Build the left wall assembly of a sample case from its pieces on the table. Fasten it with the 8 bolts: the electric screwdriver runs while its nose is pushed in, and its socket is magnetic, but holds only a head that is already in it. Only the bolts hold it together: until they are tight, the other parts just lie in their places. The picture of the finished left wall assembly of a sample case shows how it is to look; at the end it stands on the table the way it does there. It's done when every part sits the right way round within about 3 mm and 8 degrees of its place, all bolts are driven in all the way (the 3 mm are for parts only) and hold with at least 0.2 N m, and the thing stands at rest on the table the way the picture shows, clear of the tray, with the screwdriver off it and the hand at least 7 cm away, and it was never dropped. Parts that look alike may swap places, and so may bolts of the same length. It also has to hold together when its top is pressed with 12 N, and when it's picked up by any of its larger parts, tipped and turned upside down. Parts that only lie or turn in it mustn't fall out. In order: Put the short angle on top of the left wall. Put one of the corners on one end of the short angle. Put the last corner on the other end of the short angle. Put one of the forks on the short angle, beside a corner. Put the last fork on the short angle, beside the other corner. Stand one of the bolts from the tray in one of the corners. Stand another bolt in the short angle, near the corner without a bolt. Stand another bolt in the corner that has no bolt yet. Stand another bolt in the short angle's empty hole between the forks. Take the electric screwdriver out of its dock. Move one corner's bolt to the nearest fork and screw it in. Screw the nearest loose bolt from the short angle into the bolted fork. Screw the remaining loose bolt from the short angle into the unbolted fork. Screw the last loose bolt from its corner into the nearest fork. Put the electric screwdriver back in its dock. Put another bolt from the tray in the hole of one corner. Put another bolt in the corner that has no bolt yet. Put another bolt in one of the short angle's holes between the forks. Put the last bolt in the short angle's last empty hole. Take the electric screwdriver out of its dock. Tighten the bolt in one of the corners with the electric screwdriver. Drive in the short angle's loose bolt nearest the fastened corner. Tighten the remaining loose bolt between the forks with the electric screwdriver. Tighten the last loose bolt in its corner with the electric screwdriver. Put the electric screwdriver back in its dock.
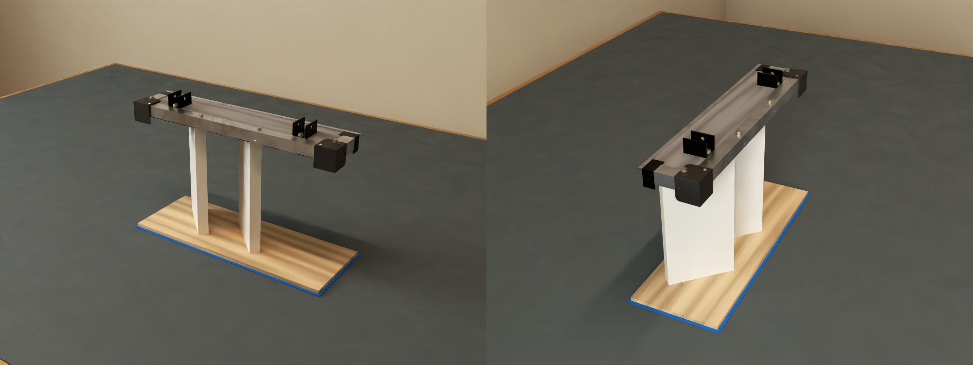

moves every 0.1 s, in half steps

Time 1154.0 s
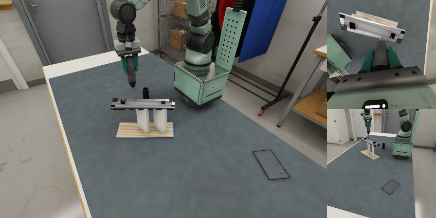C540 R465593425500600500409500459037e525500468

hold
hold
hold
hold
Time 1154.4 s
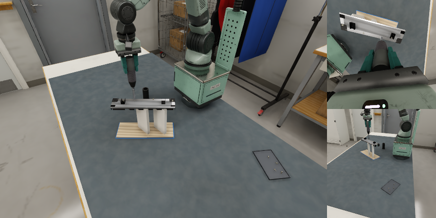C540 R465593425500600500409500459037e525500468

hold
hold
hold
hold
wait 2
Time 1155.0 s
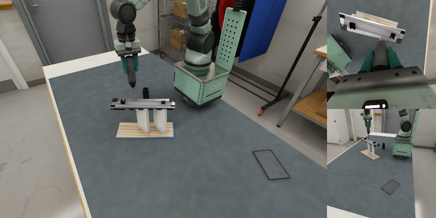C540 R465593425500600500409500459037e525500468

hold
hold
hold
hold
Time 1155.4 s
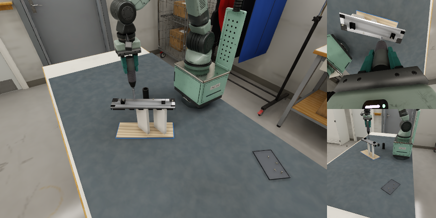C540 R465593425500600500409500459037e525500468

hold
hold
hold
hold
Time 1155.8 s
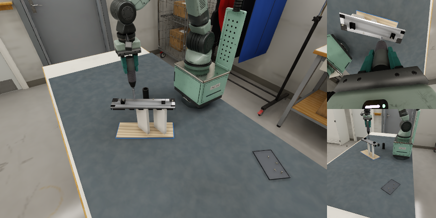C540 R465593425500600500409500459037e525500468

hold
hold
hold
hold
hold
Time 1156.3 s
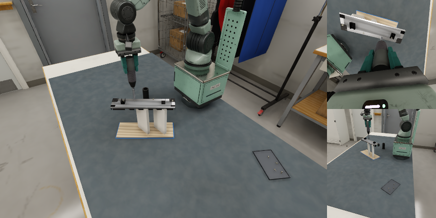C540 R465593425500600500409500459037e525500468

hold
hold
hold
hold
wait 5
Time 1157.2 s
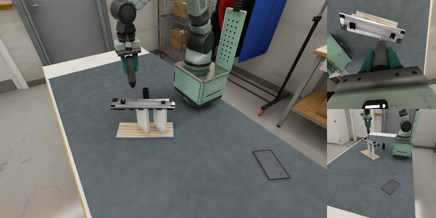C540 R465593425500600500409500459037e525500468

hold
hold
hold
hold
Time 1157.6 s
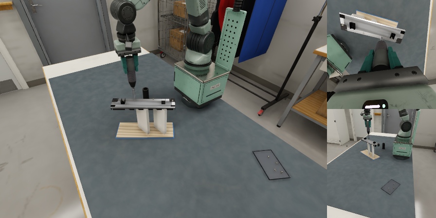C540 R465593425500600500409500459037e525500468

hold
hold
hold
hold
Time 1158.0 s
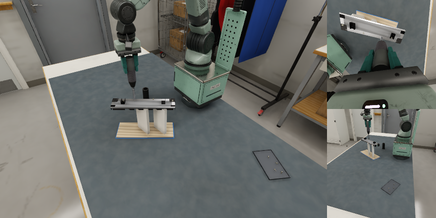C540 R465593425500600500409500459037e525500468

hold
hold
hold
hold
